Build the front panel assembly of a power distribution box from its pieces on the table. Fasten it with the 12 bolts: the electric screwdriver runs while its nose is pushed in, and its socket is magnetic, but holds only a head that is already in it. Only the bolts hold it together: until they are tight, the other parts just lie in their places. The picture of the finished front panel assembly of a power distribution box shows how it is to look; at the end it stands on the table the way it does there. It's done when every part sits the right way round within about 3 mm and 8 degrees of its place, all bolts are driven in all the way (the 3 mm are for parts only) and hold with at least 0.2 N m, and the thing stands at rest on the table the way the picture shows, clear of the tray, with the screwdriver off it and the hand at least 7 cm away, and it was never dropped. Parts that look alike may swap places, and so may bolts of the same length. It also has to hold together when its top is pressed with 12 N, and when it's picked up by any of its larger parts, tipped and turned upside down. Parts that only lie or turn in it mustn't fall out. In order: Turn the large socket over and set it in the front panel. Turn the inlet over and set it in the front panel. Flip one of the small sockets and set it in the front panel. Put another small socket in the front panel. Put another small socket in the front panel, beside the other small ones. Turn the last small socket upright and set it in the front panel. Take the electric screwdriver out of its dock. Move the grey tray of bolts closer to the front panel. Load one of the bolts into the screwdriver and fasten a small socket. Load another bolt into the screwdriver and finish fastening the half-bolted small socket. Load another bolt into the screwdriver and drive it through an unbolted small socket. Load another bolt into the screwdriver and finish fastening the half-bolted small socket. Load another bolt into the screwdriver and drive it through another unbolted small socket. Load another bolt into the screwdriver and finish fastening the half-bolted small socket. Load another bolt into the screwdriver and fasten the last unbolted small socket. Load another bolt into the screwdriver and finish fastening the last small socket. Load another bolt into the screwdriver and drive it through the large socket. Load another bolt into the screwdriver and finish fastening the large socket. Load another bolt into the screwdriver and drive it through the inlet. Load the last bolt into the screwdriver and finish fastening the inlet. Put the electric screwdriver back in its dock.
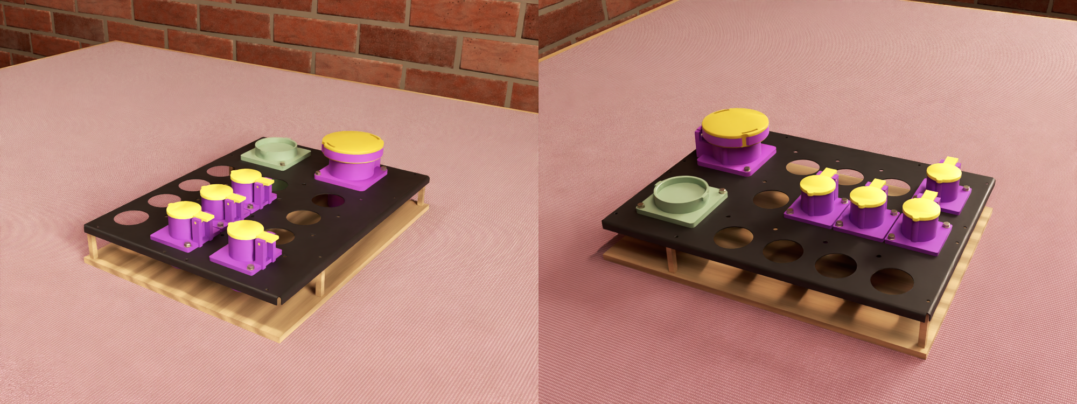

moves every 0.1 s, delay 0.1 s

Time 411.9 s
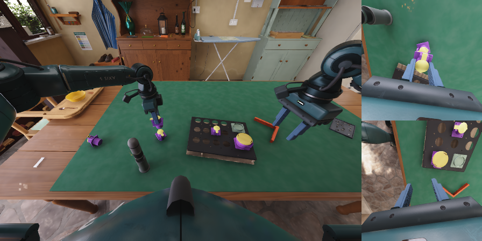C544 R579577317500600499483501599050e627537261 L474599354514599497482505598031e408531309 E500544

L533498492495472498500
L534499491495472498500
L534501492495471498500
L534502492495472498500
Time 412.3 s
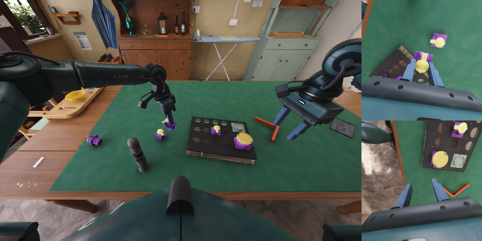C544 R579576317500600499483501599050e626537261 L488598350518598497444513582031e416529311 E500544

L534503493494472499500
L533505494494473499500
L531507494494474498500
L528509494495476498500
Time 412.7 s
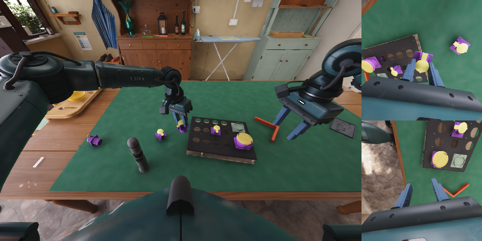C544 R579576317500600499483501599050e626537261 L502600348521598496418520553031e426530314 E500544

L524510495496479499500
L521511496496483499500
L517512496496485499500
L514512497497488499500
